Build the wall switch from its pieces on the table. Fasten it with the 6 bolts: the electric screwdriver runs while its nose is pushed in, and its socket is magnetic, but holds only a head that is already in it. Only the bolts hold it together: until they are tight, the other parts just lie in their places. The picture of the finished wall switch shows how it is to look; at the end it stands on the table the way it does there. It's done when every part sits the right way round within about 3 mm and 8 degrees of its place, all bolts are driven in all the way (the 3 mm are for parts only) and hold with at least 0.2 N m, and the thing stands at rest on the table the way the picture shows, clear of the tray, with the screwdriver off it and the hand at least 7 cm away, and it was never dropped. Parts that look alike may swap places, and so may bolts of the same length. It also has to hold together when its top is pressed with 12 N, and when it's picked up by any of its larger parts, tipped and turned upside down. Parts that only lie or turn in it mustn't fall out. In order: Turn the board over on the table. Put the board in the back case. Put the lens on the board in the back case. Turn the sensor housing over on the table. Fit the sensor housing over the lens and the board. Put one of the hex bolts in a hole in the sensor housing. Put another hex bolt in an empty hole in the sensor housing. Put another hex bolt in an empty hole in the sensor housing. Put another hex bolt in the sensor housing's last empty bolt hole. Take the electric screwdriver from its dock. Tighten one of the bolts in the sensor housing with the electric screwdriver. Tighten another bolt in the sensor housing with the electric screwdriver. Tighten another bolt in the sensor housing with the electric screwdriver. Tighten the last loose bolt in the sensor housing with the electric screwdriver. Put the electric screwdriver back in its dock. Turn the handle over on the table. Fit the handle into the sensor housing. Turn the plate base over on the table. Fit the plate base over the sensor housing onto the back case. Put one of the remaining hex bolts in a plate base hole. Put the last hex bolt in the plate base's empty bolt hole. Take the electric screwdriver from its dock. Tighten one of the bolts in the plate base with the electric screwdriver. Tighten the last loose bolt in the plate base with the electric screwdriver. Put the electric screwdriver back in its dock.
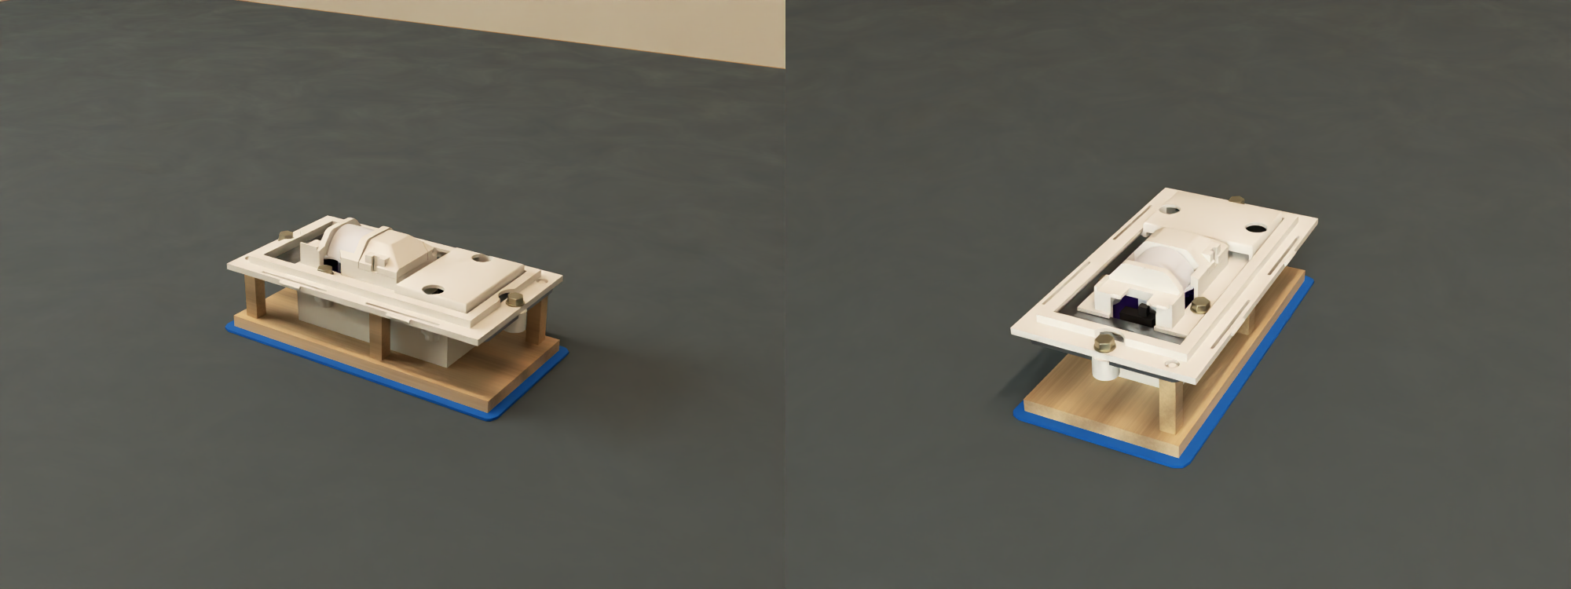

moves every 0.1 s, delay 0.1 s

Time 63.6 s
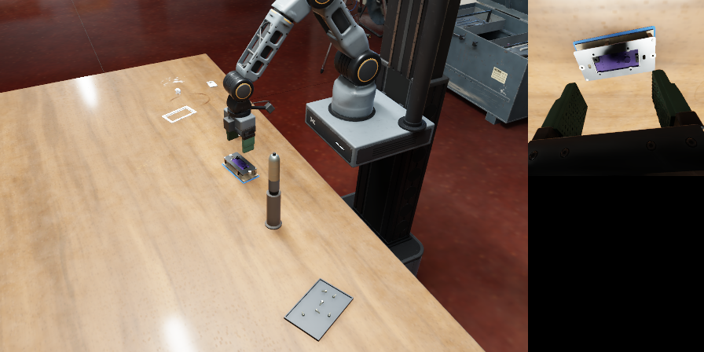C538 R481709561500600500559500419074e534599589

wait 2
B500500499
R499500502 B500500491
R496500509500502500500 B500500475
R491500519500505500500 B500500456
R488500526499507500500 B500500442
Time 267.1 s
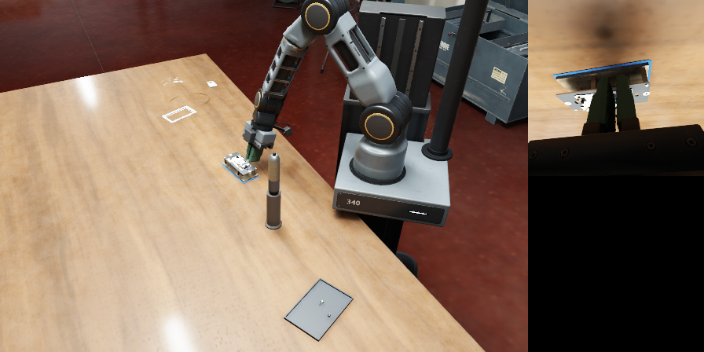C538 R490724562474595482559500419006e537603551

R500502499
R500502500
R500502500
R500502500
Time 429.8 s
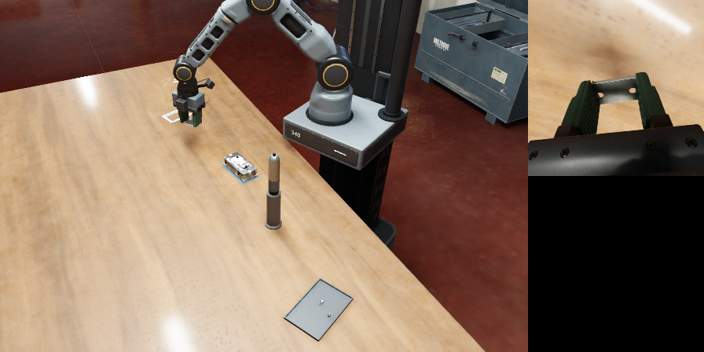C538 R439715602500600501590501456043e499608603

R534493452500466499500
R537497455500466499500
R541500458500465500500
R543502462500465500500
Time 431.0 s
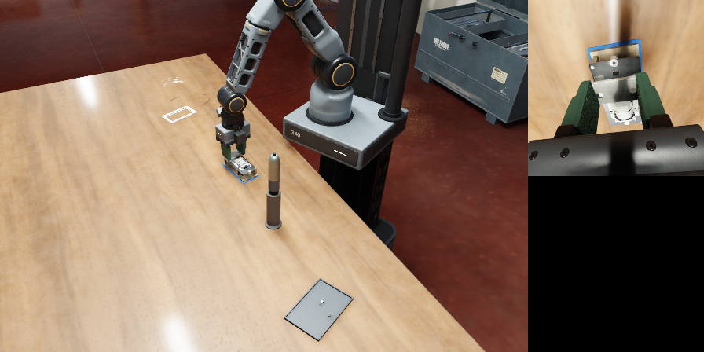C538 R475723567499600501581500559043e514599584

hold
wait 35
R501501500
R502503501499500500500
R502504502
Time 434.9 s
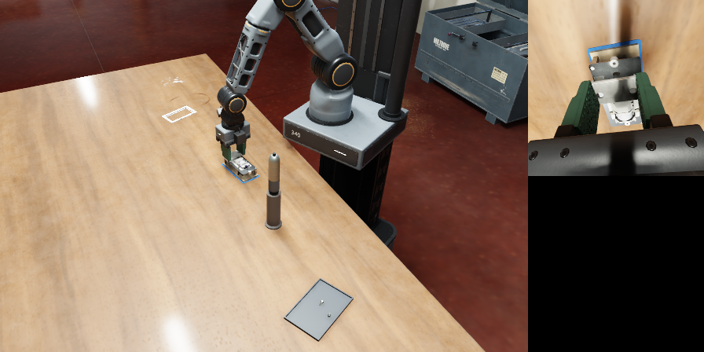C538 R476723567499600501581500559043e513599584

R501503501
R500503500
hold
R500502500
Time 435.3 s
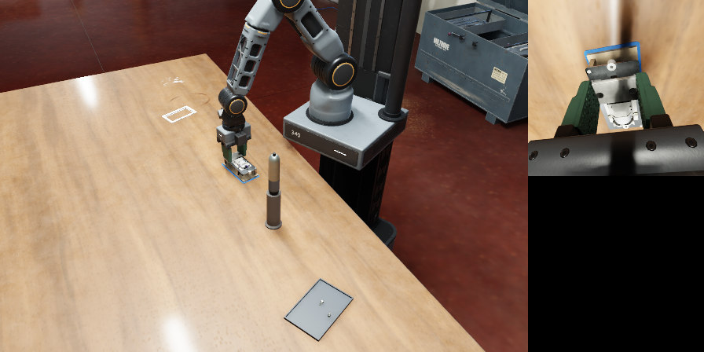C538 R476724567499600500581501559043e513600583

R500502500
R500502500
hold
R500500500
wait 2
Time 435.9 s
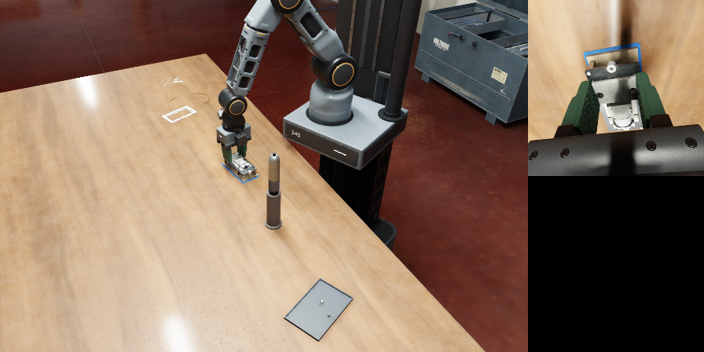C538 R476725567499600500581501559043e512600583

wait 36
R500500500500500500509
hold
hold
R499499500
hold
hold
hold
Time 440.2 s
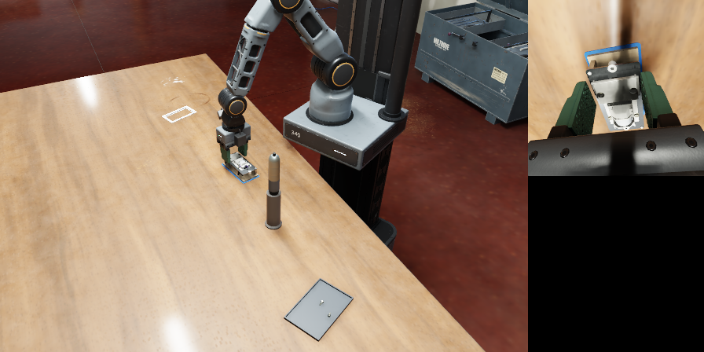C538 R475725567499600500581501559052e512600583

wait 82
R500496500
R500485500
R497476502500505500532
R489473505500518500500
R479479508500531499500
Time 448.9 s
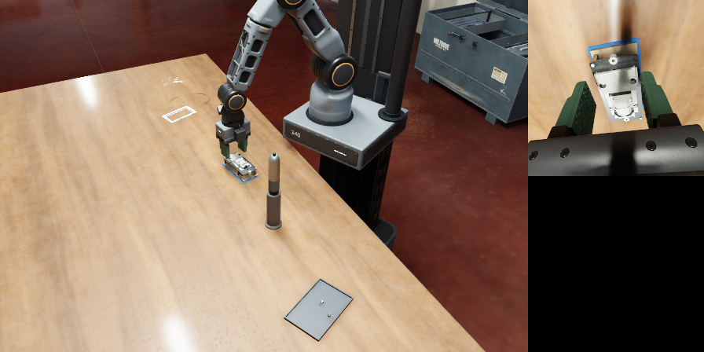C538 R475719567499600500582501557052e516597585

R473489511499540499500
R471498514499544500500
R470501516500546500500
R471501517500545500500
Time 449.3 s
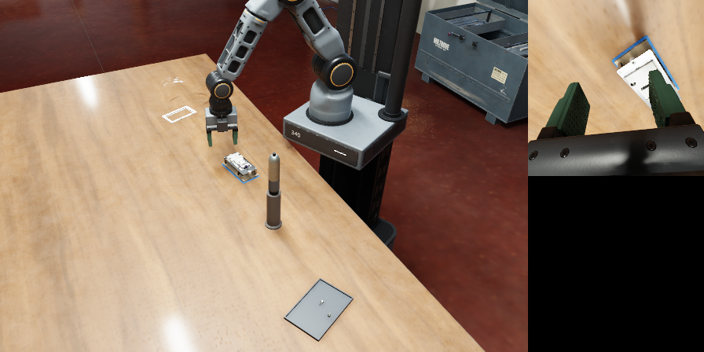C538 R465713572499600500600501506072e515597589

R471501519500546500500
R472501521500546500500
R472501523500546500500
R473501523500545500500
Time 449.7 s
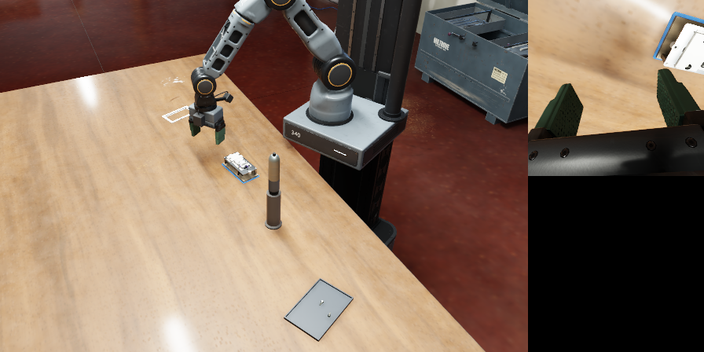C538 R453714580500600500582500443084e508601592

R474500524500546500500
R475499525500546500500
R477500526499546500500
R478502528499546500500
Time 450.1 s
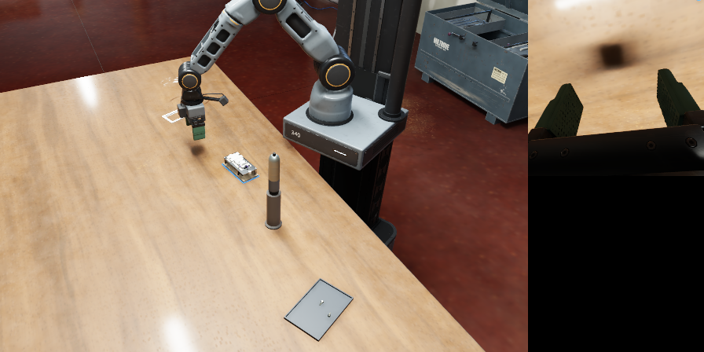C538 R442714590500600501529500404084e502605596

R479502529500545500500
R481501531500545500500
R481501533500546500500
R483501534500546500500
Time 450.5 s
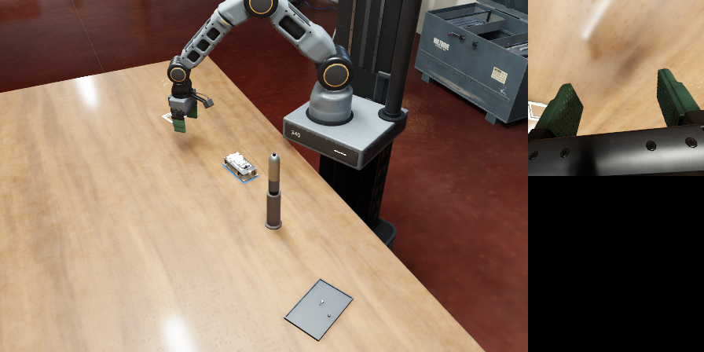C538 R433715602500600500462500407084e497610602

R484500535500546500500
R486500535500546500500
R487501535500546500500
R488503535501545500500
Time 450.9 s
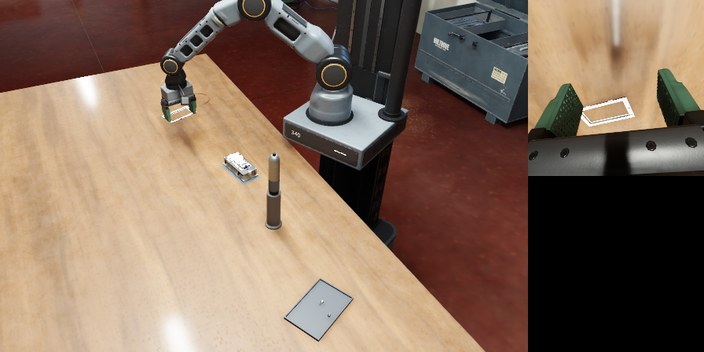C538 R426715617501600500412500452084e493615609

R490502536501545500500
R491501536500546500500
R493500536500546500500
R495501535500544500500
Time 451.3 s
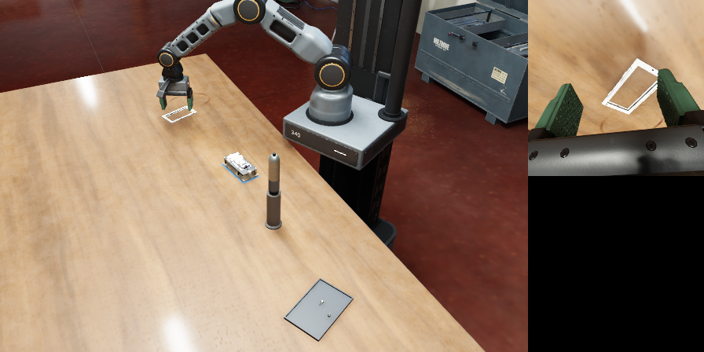C538 R421716634501600500403501525084e490622618

R497504533500540500500
R498508527500531500500
R499513515501518500500
R500514505501507500500
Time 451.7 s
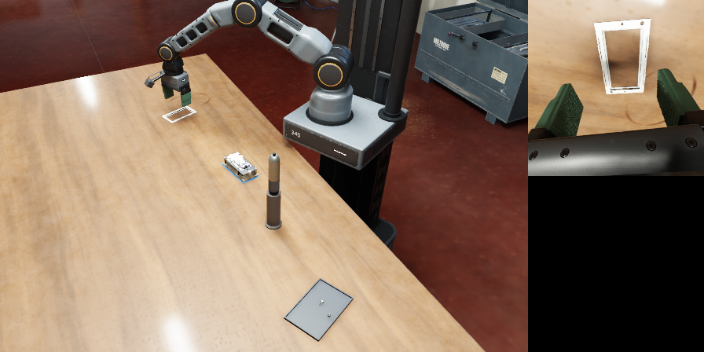C538 R420718647501600500429501570084e488627624

R500509501
hold
hold
hold
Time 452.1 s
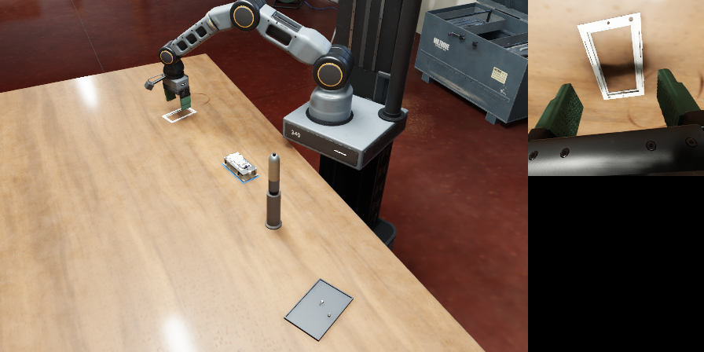C538 R420721647501600500431500572084e488628624

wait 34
R501499500499500501500
R504497500494499503500
R507494500489498506500
R509494503483498511500
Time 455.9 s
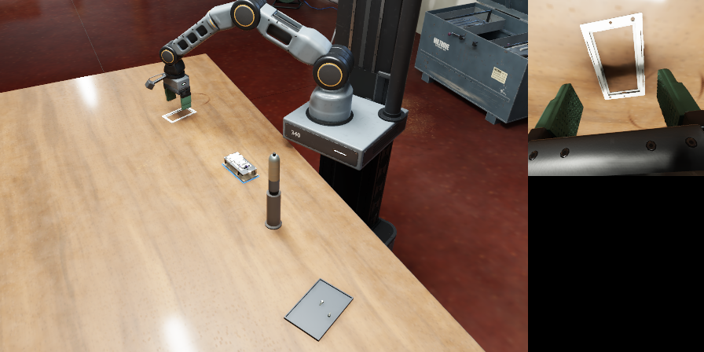C538 R420721647499600497430502572084e489627625

R510496506480498516500
R509503511482500518500
R507509515487503518500
R505511513492504513500
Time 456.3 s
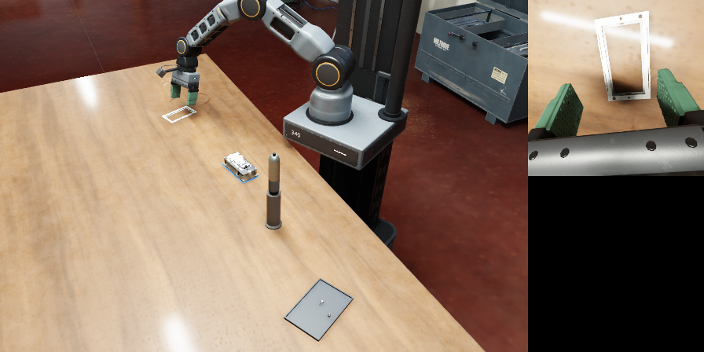C538 R424720649479594472428505569084e495622633

R504508510496503508500
R502504505499502504500
R501502502
hold
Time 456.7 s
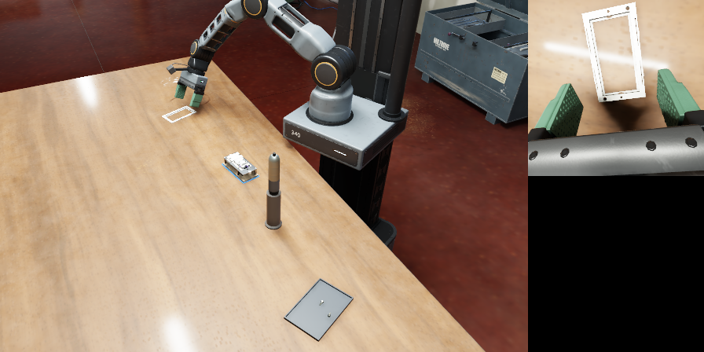C538 R426723654465587466431500572084e497623637

hold
hold
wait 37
R500501501497500503500
R501503501494500507500
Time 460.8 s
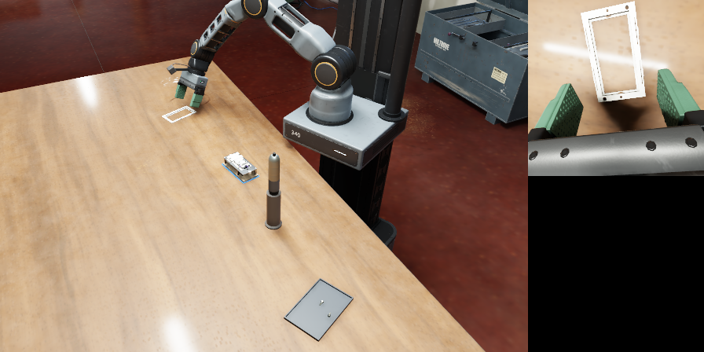C538 R426723654465587466431500572084e497623637

R501507502491500509500
R501510502490500510500
R501512501493500508500
R501512500497501504500
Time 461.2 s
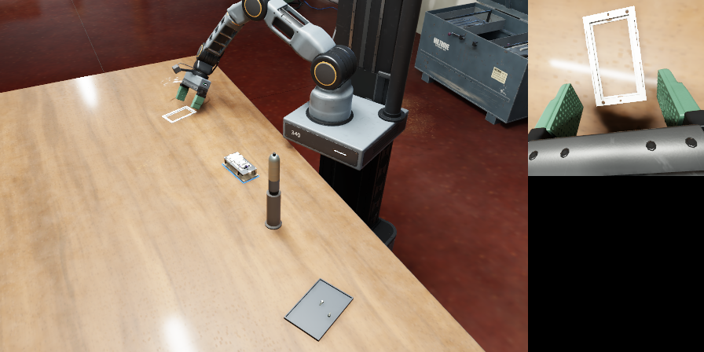C538 R426726654455578457431501572084e497627642

R500508500
R500504500
hold
hold
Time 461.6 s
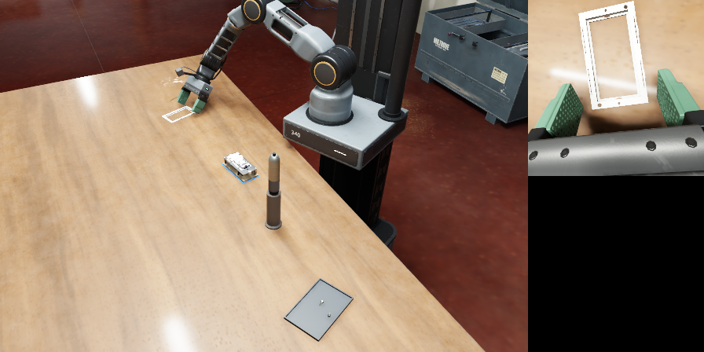C538 R426729654452575455432500573084e497630643

R500500500
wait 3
R500501500500499500500
hold
R500502500
R500502500
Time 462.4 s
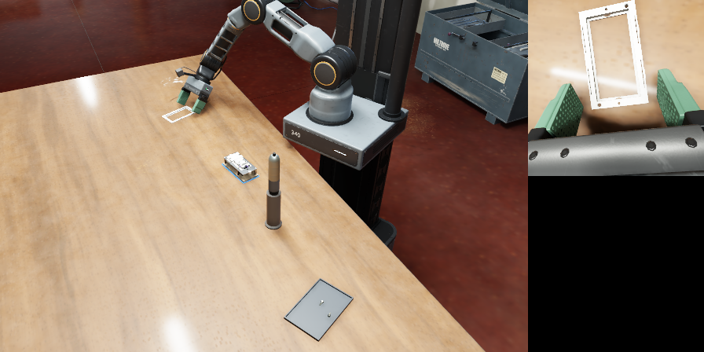C538 R426730654453575455431500572084e497630643

R500503500
hold
R500500500
hold
hold
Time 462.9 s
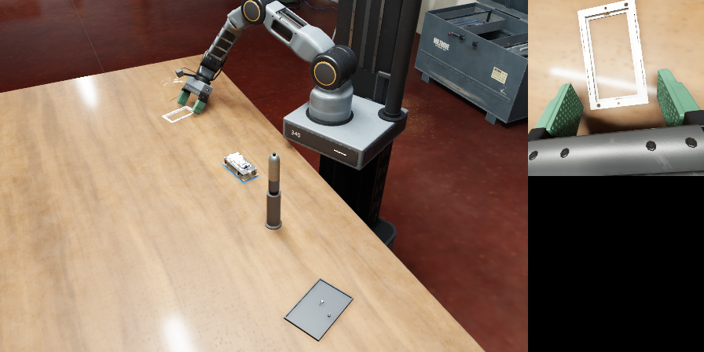C538 R426730654453575455431500572084e496631644

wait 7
R500499499500500500497
R500499499500500500508
hold
hold
hold
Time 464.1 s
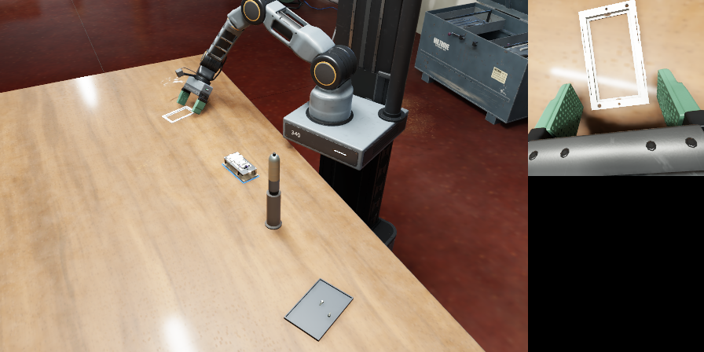C538 R426730654453575455431500572082e496630643

R500500500500500500497
hold
hold
R500500500500501500508
R500500500500501500497
